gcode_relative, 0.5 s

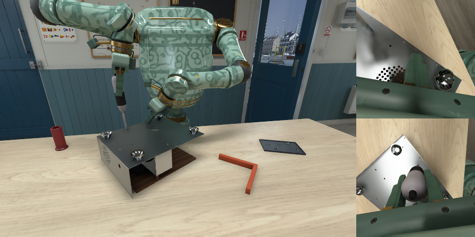R 400 -240 258, -6 -19 -98, -99 -13 9, 31. L 333 -154 121, -34 -55 -77, -85 53 0, 0. Base. Camera 980 -120 364, -93 13 -35, 14 99 -1

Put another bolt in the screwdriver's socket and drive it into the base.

T1 G91 G1 X-1.7 Y0.6 Z1.6 A0.6 B-0.3 C0.1 S20.8
